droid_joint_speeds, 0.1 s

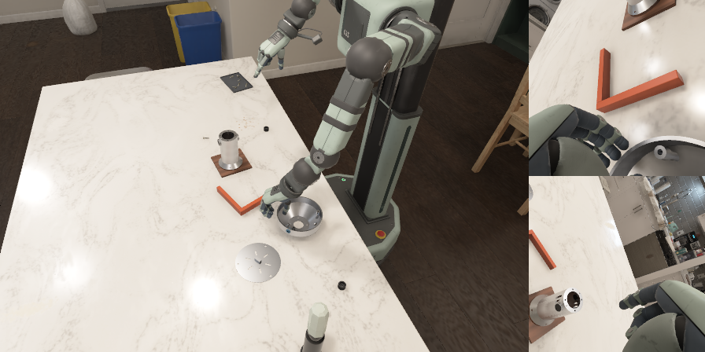R joints 140 1 70 125 65 8 9, 412 18 1067, 14 -15 -98, 93 36 7, 61, tips 13 -11 103, 13 89 104, 5 37 63, -8 34 55. L joints 111 32 -6 90 -22 -5 -62, 492 345 807, -11 7 -99, -83 55 13, 26, tips 13 -20 104, 17 -59 105, 4 -58 105, -10 -59 102. Torso joints 764. Base. Camera 733 978 1613, -22 -68 -70, -95 31 -1

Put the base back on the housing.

[0.00, 0.00, 0.00, 0.00, 0.00, 0.00, 0.00, 0.24, 0.000, 0.000, 0.000, 0.000, 0.000, 0.000, 0.000, 0.000, 0.000, 0.000, 0.000, 0.000, 0.00, 0.00, 0.00, 0.00, 0.00, 0.00, 0.00, 0.72, -0.001, -0.024, -0.002, -0.001, 0.025, -0.001, -0.001, 0.037, 0.000, 0.000, 0.038, 0.000, 0.000, 0.000, 0.000, 0.00]
